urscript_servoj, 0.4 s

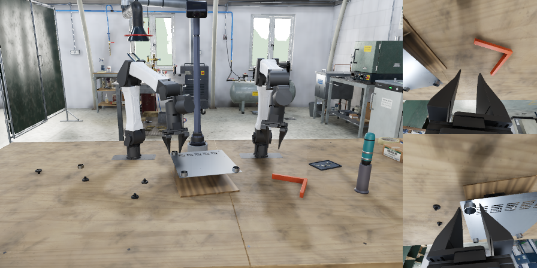R joints 46 -4 114 56 97 30, 251 -102 94, 26 8 -96, -26 96 1, 40. L joints 4 -2 102 66 84 -18, 340 278 141, 24 -12 -96, 38 92 -2, 38. Camera 1451 -45 502, -96 4 -27, 4 100 0
servoj([0.8048, -0.0655, 1.9844, 0.9798, 1.7013, 0.5223]) # right
rq_move(120) # right
servoj([0.0650, -0.0408, 1.7736, 1.1594, 1.4676, -0.3131]) # left
rq_move(126) # left

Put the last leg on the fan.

servoj([0.7707, -0.0874, 1.9181, 1.0718, 1.6992, 0.5049]) # right
rq_move(127) # left
